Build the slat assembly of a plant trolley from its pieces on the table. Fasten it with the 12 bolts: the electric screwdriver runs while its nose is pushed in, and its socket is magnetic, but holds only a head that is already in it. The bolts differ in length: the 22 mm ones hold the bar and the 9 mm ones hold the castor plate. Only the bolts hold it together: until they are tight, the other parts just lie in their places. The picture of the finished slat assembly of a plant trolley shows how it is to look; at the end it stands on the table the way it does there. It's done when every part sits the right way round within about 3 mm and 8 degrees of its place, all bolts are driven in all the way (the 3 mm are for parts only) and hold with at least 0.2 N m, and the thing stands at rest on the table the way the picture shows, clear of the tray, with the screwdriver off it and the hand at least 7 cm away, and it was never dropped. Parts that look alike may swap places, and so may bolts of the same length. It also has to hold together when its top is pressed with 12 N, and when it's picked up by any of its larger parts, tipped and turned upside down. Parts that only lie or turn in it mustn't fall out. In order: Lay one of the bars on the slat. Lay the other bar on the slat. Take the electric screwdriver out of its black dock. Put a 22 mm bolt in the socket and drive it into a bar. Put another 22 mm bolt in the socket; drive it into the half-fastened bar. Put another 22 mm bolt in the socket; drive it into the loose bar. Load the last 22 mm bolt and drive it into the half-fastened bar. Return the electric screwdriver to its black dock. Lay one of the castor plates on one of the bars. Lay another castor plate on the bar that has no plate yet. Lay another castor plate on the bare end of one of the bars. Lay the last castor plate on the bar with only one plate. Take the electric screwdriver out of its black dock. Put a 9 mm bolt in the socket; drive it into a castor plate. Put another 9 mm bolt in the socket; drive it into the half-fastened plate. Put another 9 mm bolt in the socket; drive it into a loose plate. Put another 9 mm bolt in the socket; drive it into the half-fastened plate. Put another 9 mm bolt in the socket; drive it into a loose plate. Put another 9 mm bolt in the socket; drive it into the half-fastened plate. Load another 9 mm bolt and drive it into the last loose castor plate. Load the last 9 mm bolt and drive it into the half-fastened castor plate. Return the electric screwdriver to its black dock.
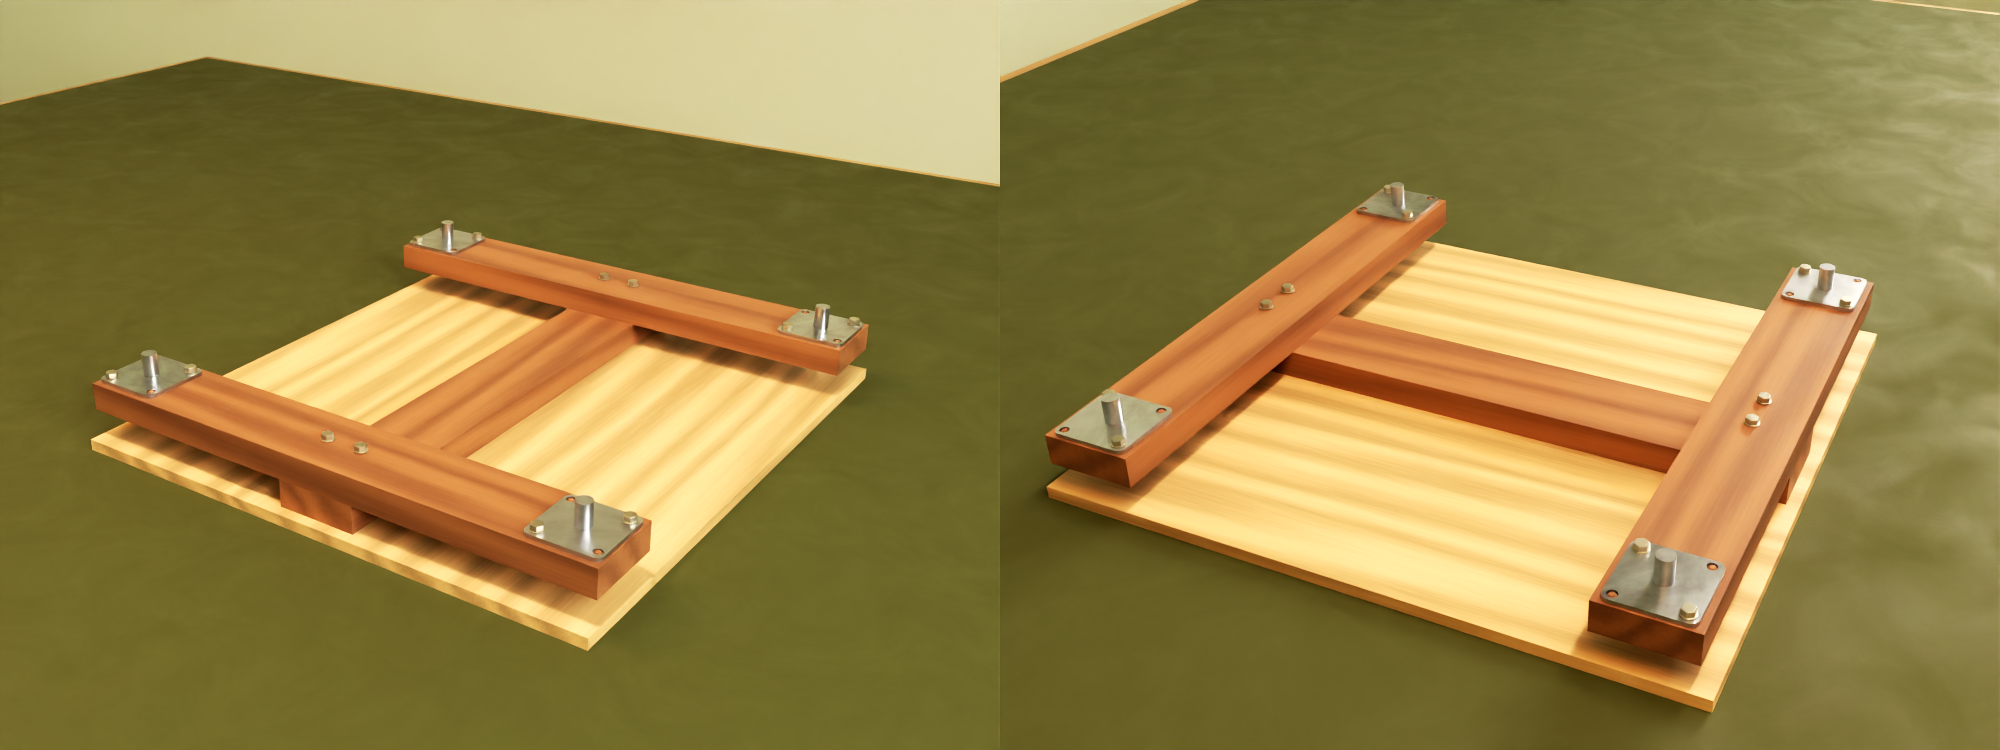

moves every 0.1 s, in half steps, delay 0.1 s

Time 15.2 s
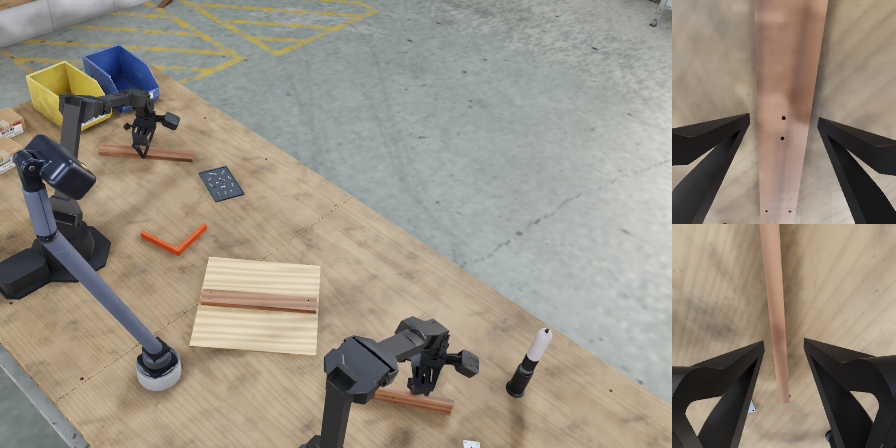C543 R577819452499600501525499597036 L377833667502600500496500600062

hold
L496492504501498499460
L496492504501498499460
L496492504503500500460
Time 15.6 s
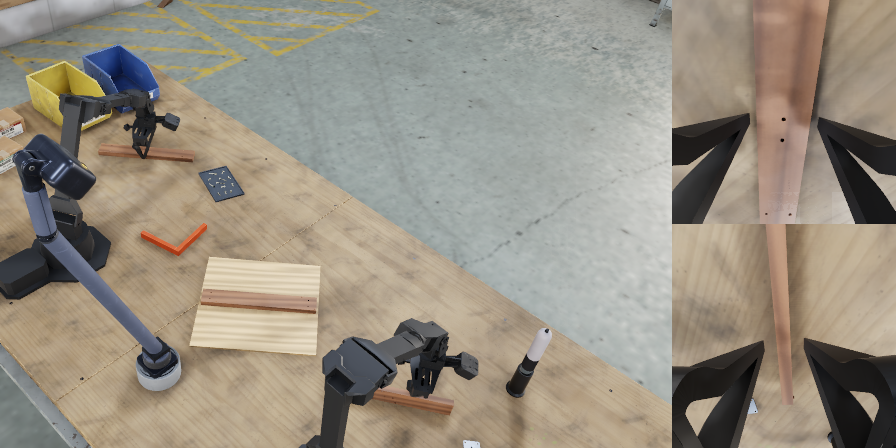C543 R577820451499600501525499597036 L377834667502600500496500600055

L497492506503500500460
L499490504504500499460
L499490504504500499490
L499488504504500499490
R503488503 L501482507504500499490
R504488504 L503476509507500499500
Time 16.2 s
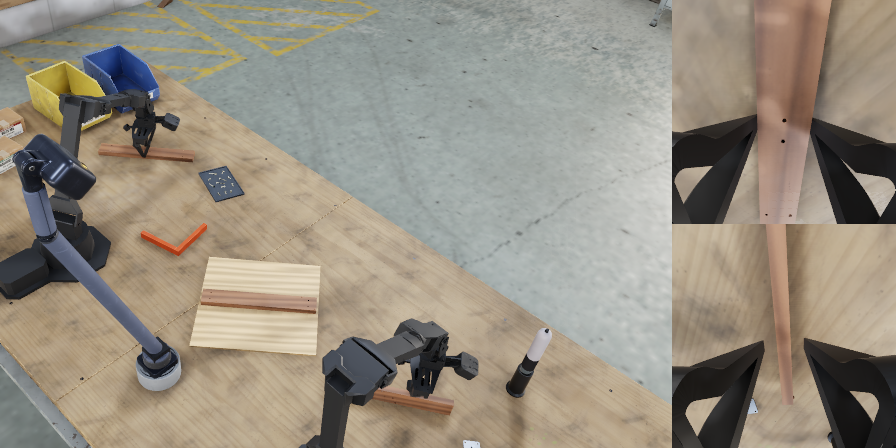C543 R577820451499600501525499597036 L376834667502600500495500600043

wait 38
R503488506503500497500 L503474509
R501494504 L504466513509500497500
R499504504501500499500 L504454516
R497514503 L504440518511500497500
R494524503500500500500 L502424520
R494532503 L510406519513502496500
R494538503 L518392513513506496500
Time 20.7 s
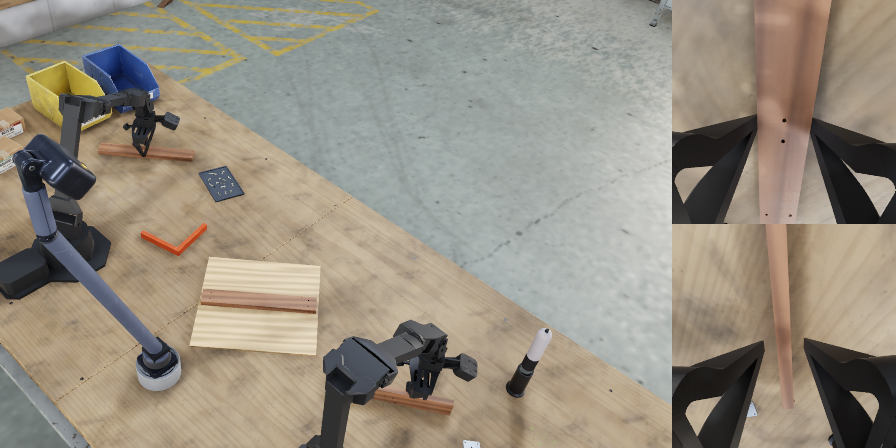C543 R576822451499600501525499597036 L376832667502600500495500600043

R496538501 L540390504510510496500
R496536501 L567394494510516496500
R499528501 L599414476510522496500
R500520503501500499464 L625436460509528497500
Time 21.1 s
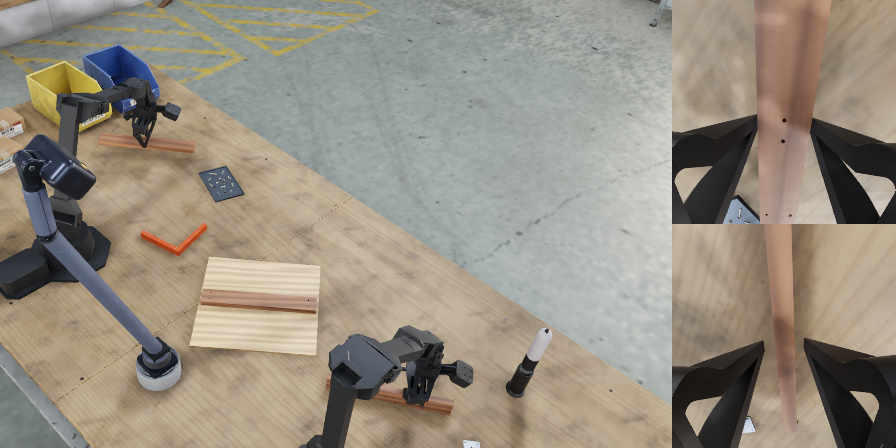C543 R576829451499600501525500597036 L381821665502600499500501600043

R501512504 L640450446509532497500
R501506504 L644456436507534496500
L637458429509536495500
R500500503 L630460422507536496500
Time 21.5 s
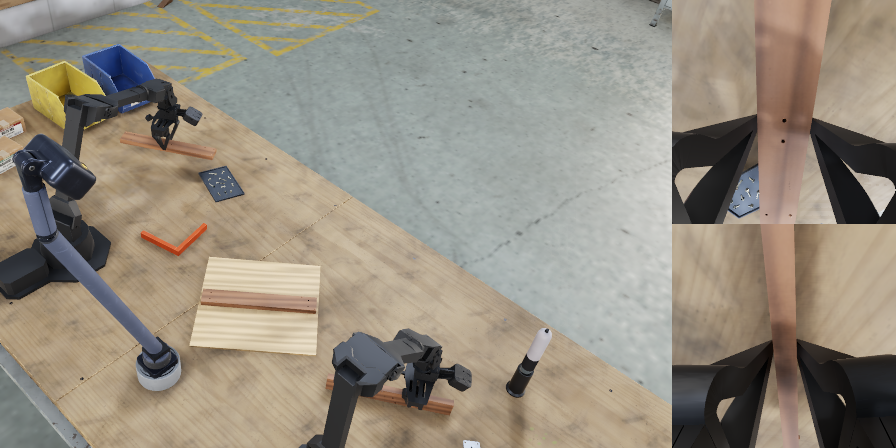C543 R576831451499600501525499597015 L402818656502600499518500598043

R503496503 L625464416507536496500
R504492504503500497500 L621468409506536494500
R507490504 L616470402506536494500
L612468397507536493500
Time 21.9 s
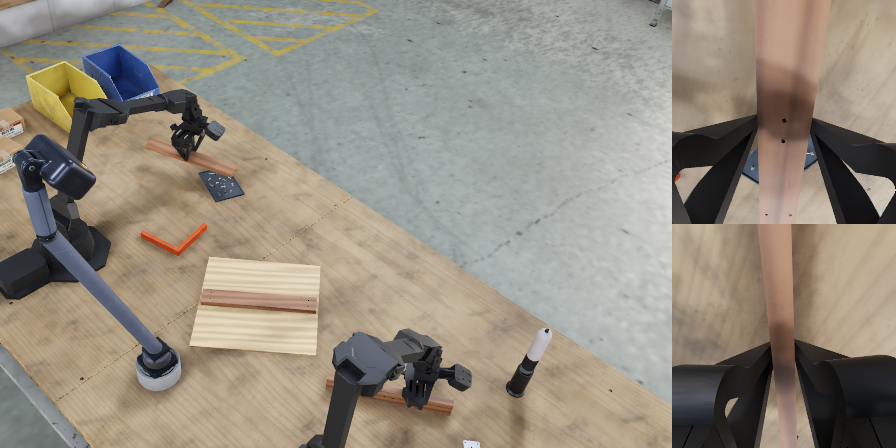C543 R576831451499600501525499597015 L419818644501600499535501594043

L610468392507536493500
L607468386507536493500
L597468382504536493500
L591466379504536493500
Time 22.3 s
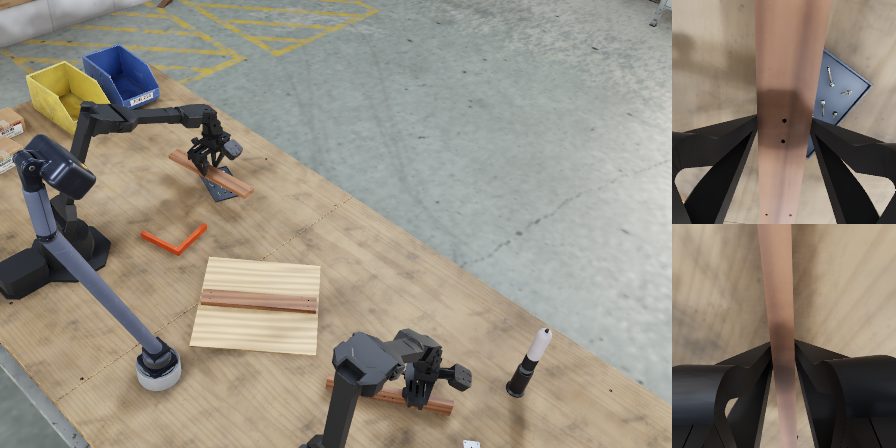C543 R576831451499600501525499597015 L436818627502600499553500585043

L583464373504536493500
L578464364504538493500
L571466354504538493500
L562468351503538492500
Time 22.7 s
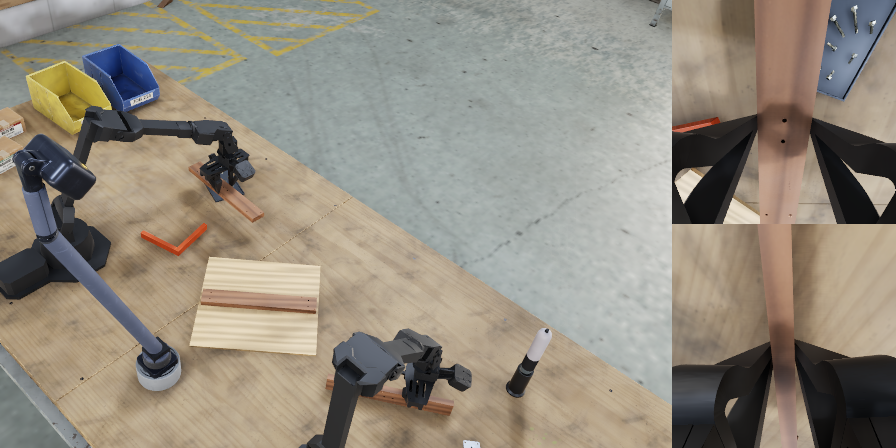C543 R576831451499600501525499597015 L450818604501600498571500571043

L554468348503538492500
L545468348503536492500
L537468348502536493500
L530468349502538493500
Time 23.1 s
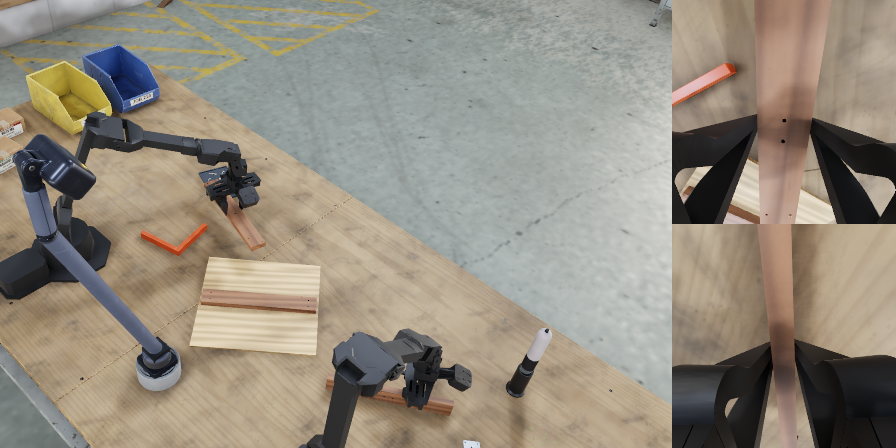C543 R576831451499600501525499597015 L457818583501600498583500556043

L520468350500538492500
L510468352500538492500
L503468350500538492500
L494468347500538492500
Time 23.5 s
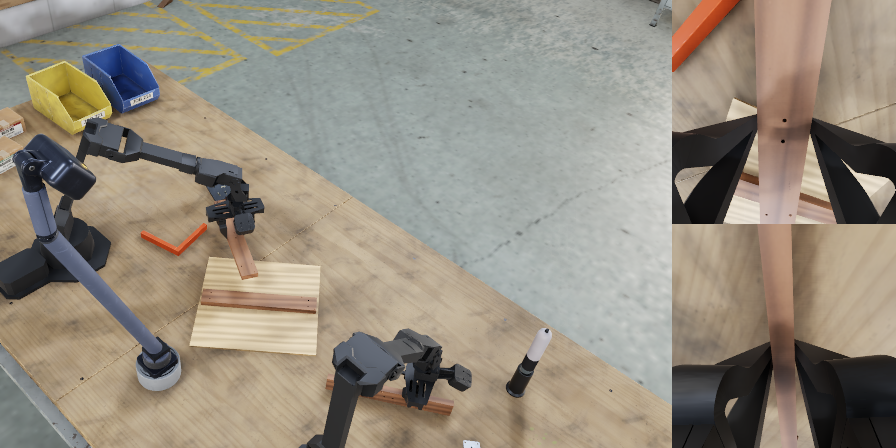C543 R576831451499600501525499597015 L461818559500600498592501538043

L487470346500538492500
L483474347499538493500
L479488362499534493500
L475504385499528496500
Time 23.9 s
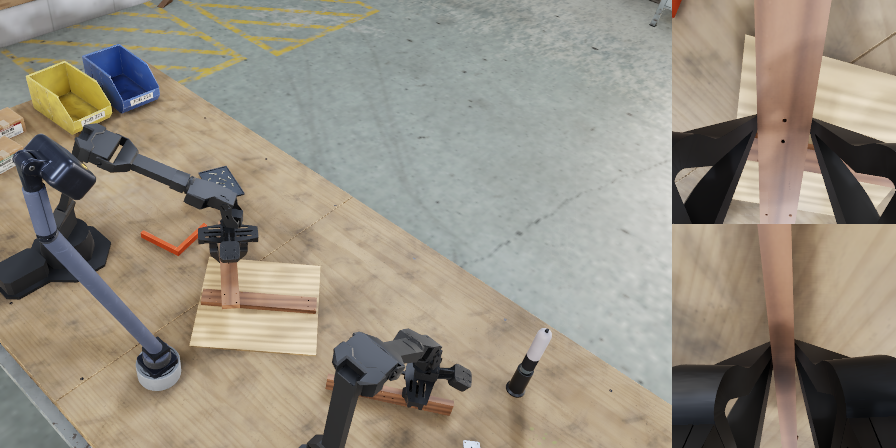C543 R576831451499600501525499597015 L459818535500600498598501517043

L478518416499520499500
L483526447499512499500
L491530473
L495526489
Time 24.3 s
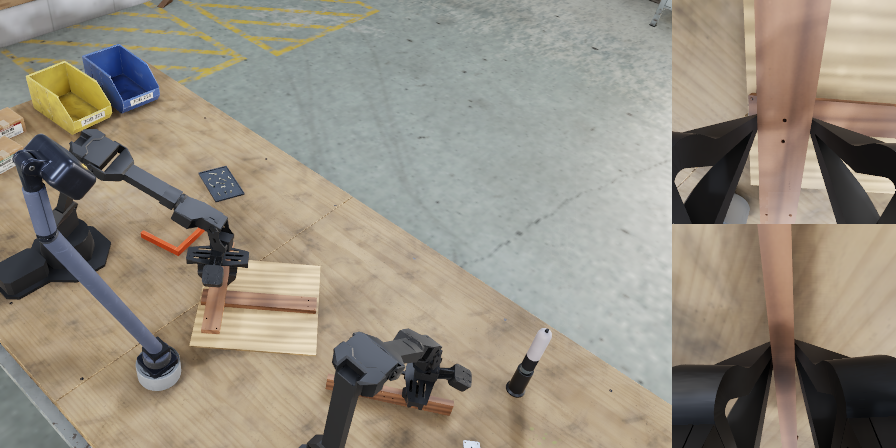C543 R576831451499600501525499597015 L454821519500600498600501503043

L499516496
hold
L501498496
hold
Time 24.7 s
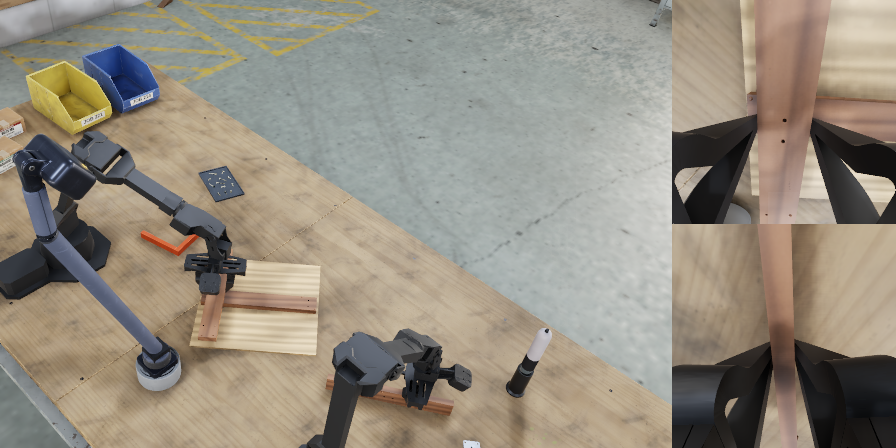C543 R576831451499600501525499597015 L453826519499600498600501503043

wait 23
L503482494499500496500
L503472494499500493500
L499468496
L496470496497500491500
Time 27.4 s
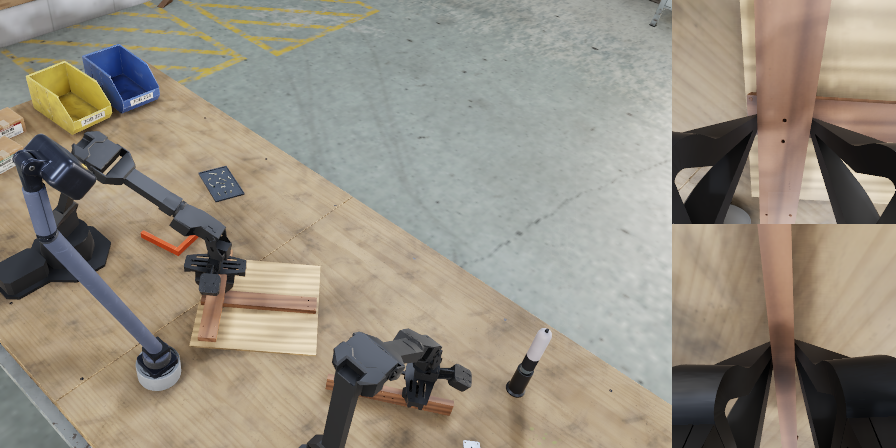C543 R576831451499600501525499597015 L453826519499600498600501503043

L492470494
L490474496
L490474496
L492476494
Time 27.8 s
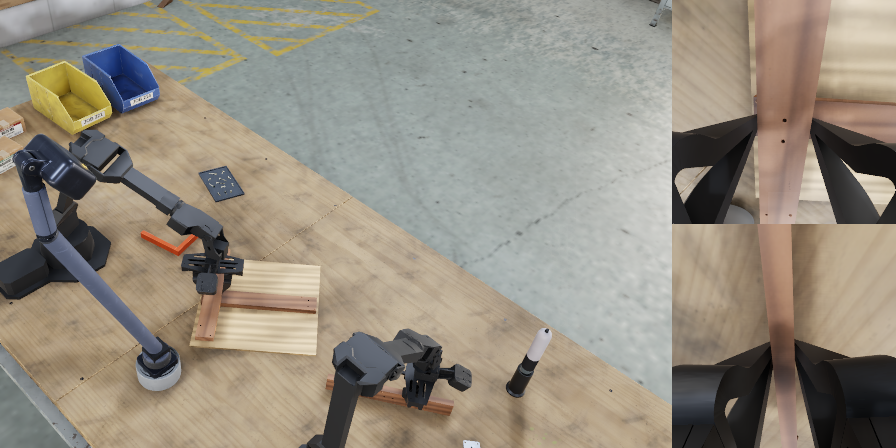C543 R576831451499600501525499597015 L451826519500600498600500503043

L494480494497500494500
L497486494499500496500
L500486494
hold
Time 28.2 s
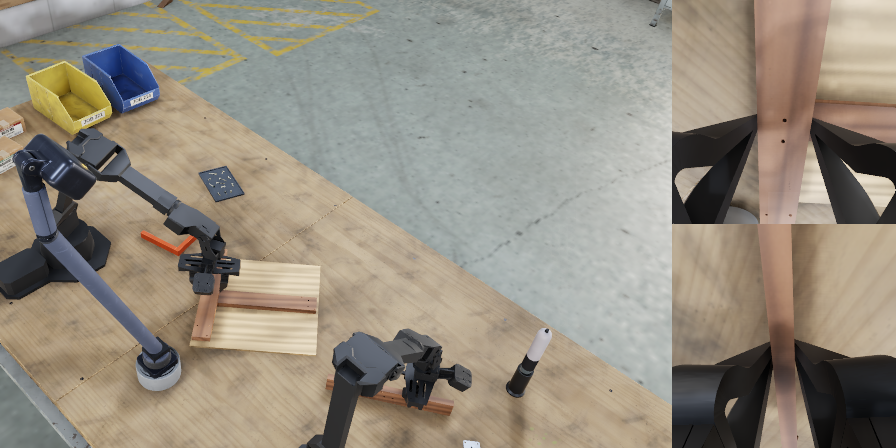C543 R576831451499600501525499597015 L449827519499600499600501503043

L503482494
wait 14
L504484493499500496500
L503488494
L503490494
L504492493
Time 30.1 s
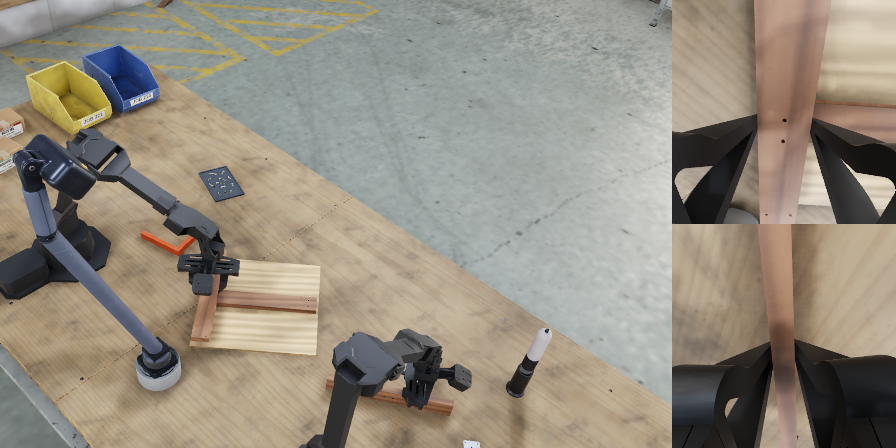C543 R576831451499600501525499597015 L449828519499600499600501503043

L506494494
L506494494
L504496496
L504496496
L504496496
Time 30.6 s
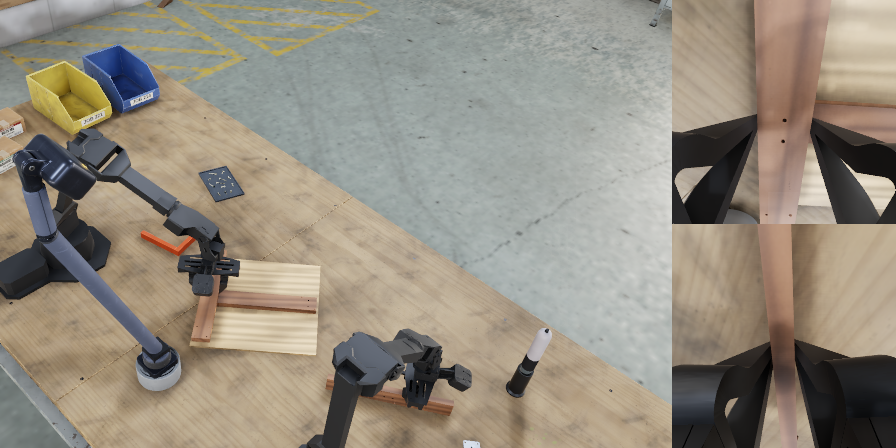C543 R576831451499600501525499597015 L449828519500600498600500503043

hold
L501496496
hold
hold
L503494497
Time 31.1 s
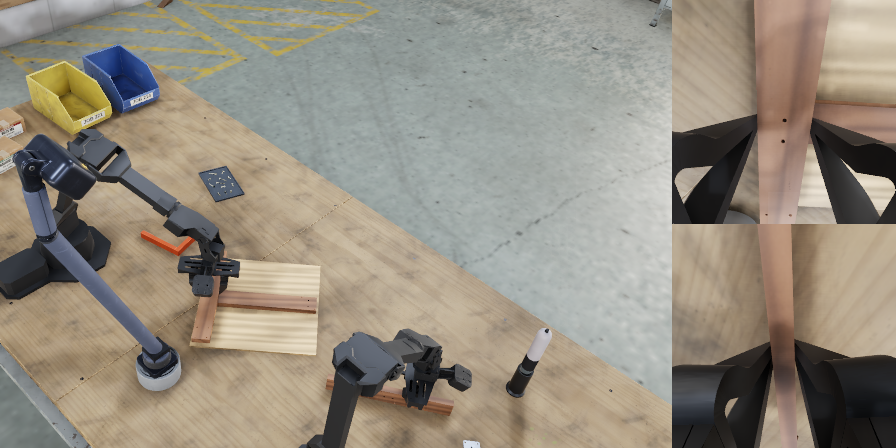C543 R576831451499600501525499597015 L449829519500600498600500503043

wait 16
L503494497499500499514
L503494497499500499513
hold
hold
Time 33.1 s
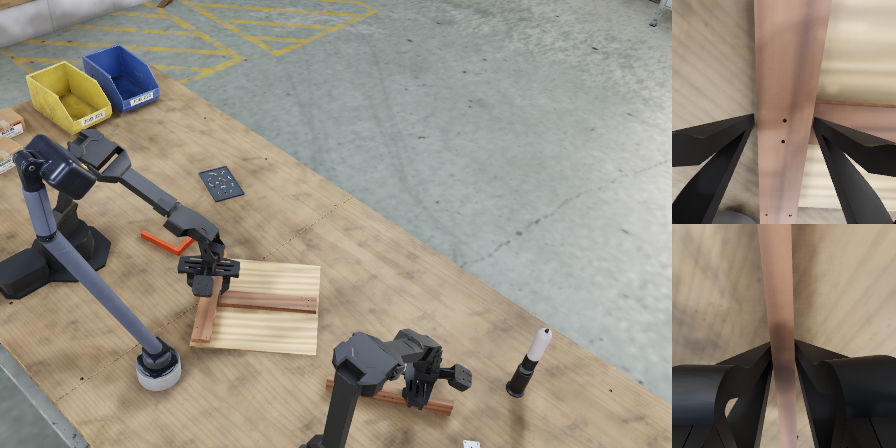C543 R576831451499600501525499597015 L449829519500600498600500503056

hold
R508484506 L507482496499500496500
R510476507506500494500 L513470496499500493500
R510462507 L513460496497500491500
R511448509 L514452495
R511430512506498494500 L516438493
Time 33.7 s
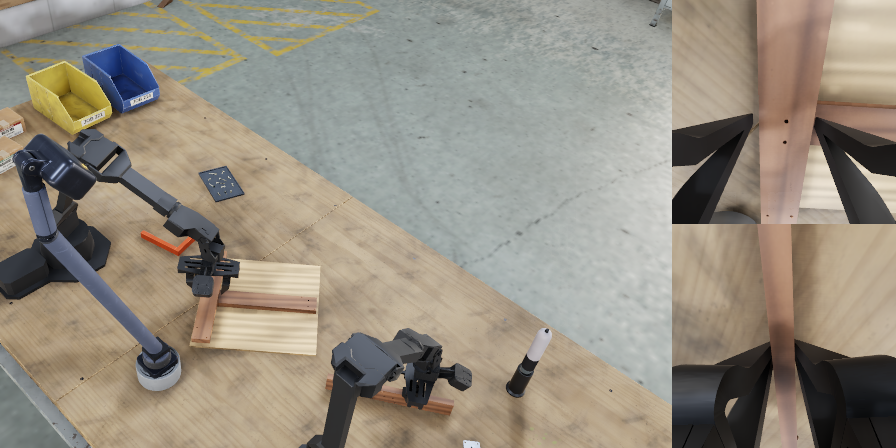C543 R576829451499600501525499597015 L449828519499600499600501503056

R512414513506494492500 L517422492
R515406516503484486500 L513406496496498487500
R518406522500476480500 L506390503496496487506
R522412532496464473500 L486384511496492490500
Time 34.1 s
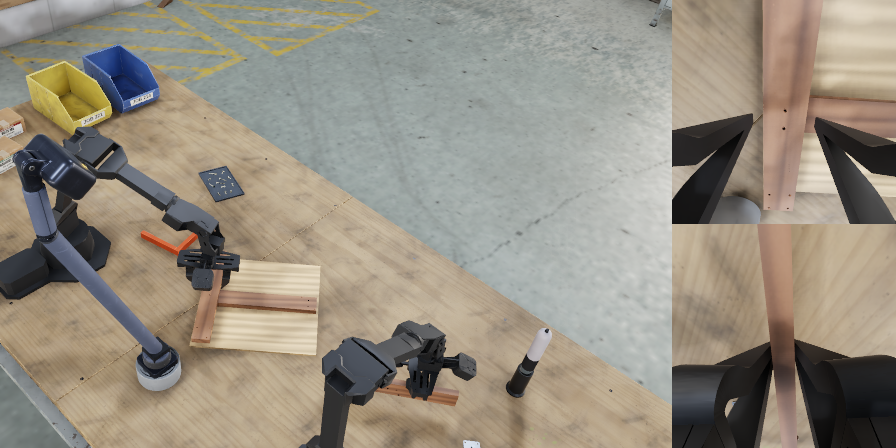C543 R577818451503600500519499598015 L449820519500600498600500503057

R523418541494454467500 L466384522496488490500
R529422550492446460500 L457384530496478487500
R530420557491442456500 L454384536492466483500
R531414561491440453500 L478378535488448476500
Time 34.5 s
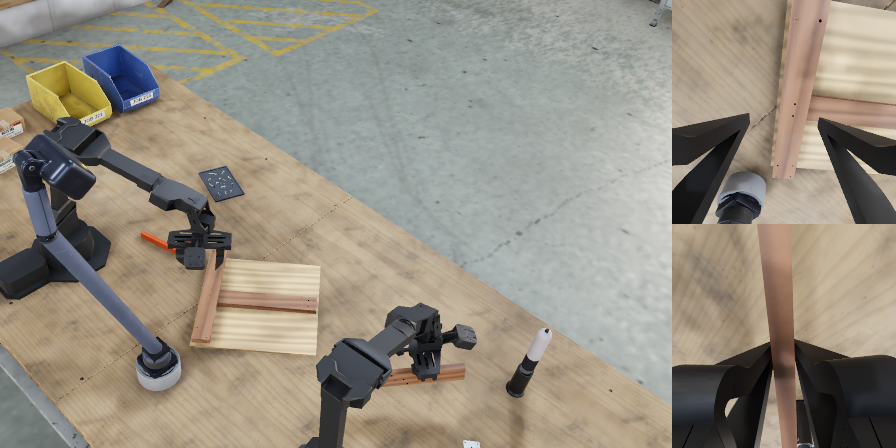C543 R580809457520598496493505600015 L443804523504600497599496513062

R528408564492442452500 L511368531482432467500
R523400567494442450500 L540362530477420464500
R518390571492444449500 L562354529471412458500
R514382575494444448500 L567344532467408457500
